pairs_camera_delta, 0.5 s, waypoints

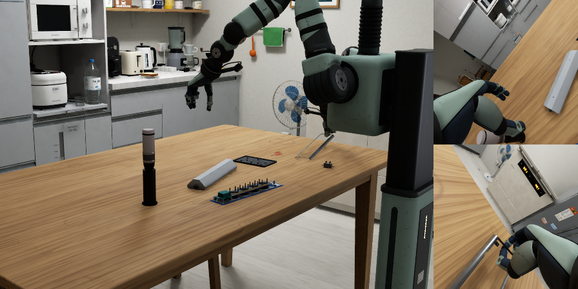R 498 -31 2488, -3 98 20, 52 -16 84, 0, tips 15 34 90, 16 43 91, 6 38 53, -8 36 47. L -51 -121 1749, -1 97 23, 77 15 -63, 55, tips 13 -6 104, 20 -73 105, 6 -73 105, -9 -34 55. Base. Camera 1326, 1 -97 -23

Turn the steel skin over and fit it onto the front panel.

R: position x=+18 y=-106 z=+6 rotation rx=-0.1 ry=+0.0 rz=-0.1 thumb thumb_x=+2 thumb_y=+7 thumb_z=-4 index index_x=+2 index_y=-7 index_z=-4 middle middle_x=+0 middle_y=+0 middle_z=+0 ring ring_x=+0 ring_y=+0 ring_z=+0 | L: position x=+0 y=+0 z=+0 rotation rx=+0.1 ry=+0.0 rz=-0.1 grip=-1 thumb thumb_x=+0 thumb_y=+0 thumb_z=+0 index index_x=+0 index_y=+0 index_z=+0 middle middle_x=+0 middle_y=+0 middle_z=+0 ring ring_x=+0 ring_y=+0 ring_z=+0 | base forward=+0 left=+0 turn_left=+0.0
